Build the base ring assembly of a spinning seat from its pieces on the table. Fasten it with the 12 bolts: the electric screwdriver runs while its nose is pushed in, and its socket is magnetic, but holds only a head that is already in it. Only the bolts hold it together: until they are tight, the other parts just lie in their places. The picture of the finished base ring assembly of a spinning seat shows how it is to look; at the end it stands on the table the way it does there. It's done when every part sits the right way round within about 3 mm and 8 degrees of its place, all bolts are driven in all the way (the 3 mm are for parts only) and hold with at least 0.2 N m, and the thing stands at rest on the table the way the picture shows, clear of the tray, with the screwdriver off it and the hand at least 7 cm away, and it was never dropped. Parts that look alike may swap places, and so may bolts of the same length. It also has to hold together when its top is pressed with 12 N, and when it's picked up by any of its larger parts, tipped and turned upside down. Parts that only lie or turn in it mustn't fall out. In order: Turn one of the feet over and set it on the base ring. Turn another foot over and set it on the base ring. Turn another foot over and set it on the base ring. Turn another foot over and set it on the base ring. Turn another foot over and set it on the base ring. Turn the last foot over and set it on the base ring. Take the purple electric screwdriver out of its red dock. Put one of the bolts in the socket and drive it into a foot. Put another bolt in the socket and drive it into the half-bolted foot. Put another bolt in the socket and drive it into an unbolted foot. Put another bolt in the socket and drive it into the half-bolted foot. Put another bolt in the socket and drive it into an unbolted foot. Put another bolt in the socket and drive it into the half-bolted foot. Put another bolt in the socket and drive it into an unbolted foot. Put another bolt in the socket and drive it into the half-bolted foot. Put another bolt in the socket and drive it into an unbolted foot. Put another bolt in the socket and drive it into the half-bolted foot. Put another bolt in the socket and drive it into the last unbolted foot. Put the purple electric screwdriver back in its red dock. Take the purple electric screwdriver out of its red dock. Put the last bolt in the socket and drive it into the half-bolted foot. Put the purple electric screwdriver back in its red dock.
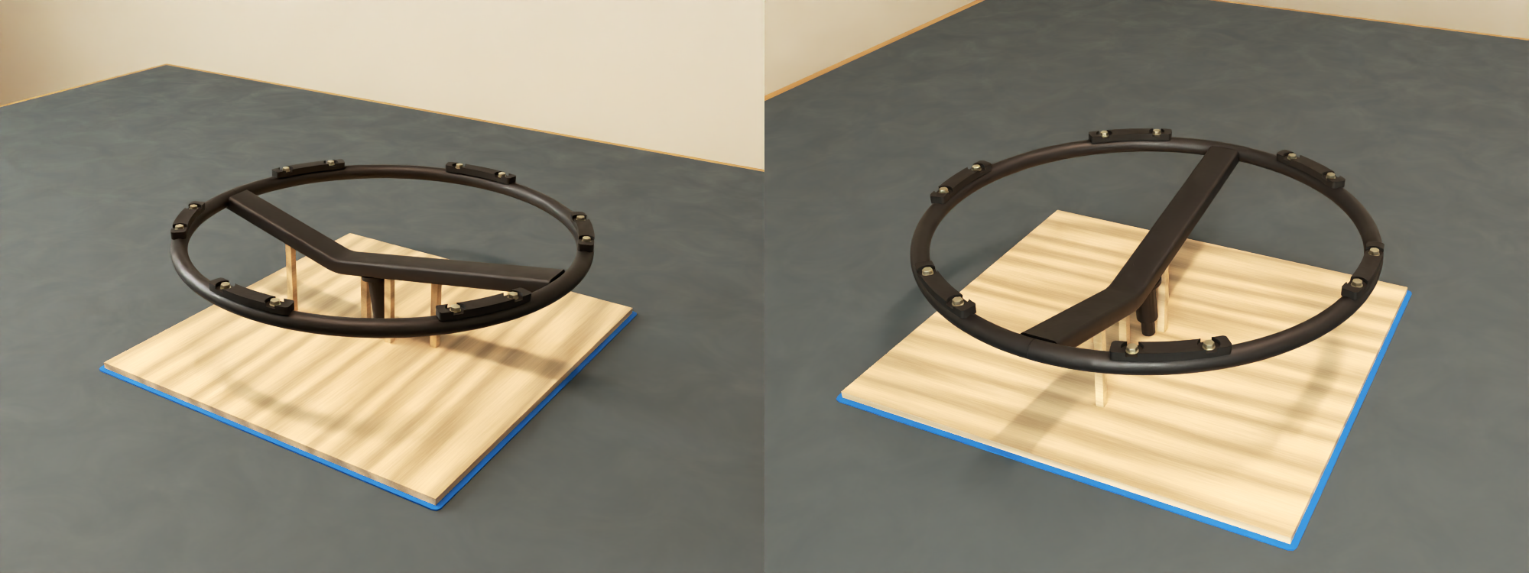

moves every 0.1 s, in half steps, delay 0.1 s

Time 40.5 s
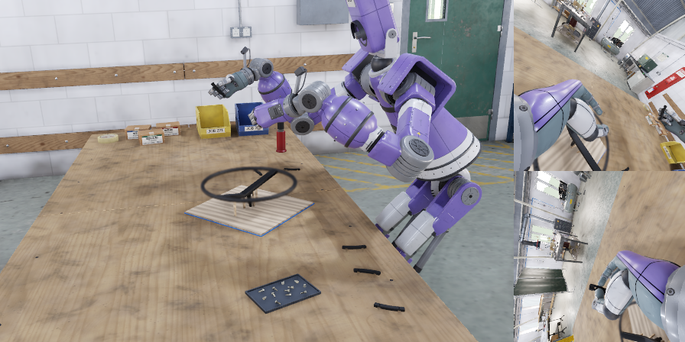C519 R461571678464492407422557526000t517535606i518556608m507544566r490541559e540621739 L495581618479530593593475528016t515475624i515432626m506456574r490460566e586604563

R548506415475470523500 L432492587543504493500
R550508419478466526500 L440496583536504492500
R545510425482466524500 L455496578525502496500
R536510438486472519500 L474496563514500499500
R526508456490480515500 L486498549
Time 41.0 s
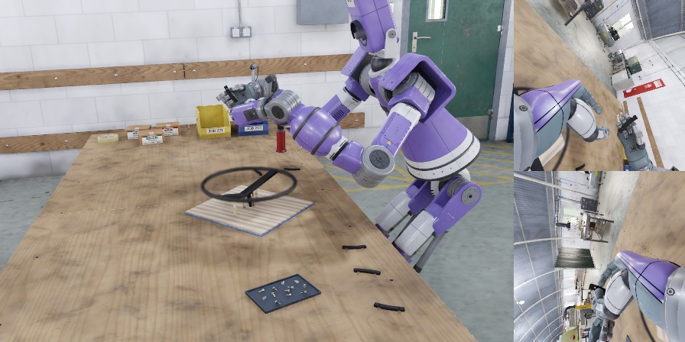C519 R474572657493469405410543493000t518534606i519556608m507544566r490541559e546629732 L481578639484502599592463516017t515476624i515431626m506456574r490460566e571612577

R513506477495488509500 L493496529
hold
R501500498
hold
R500500500
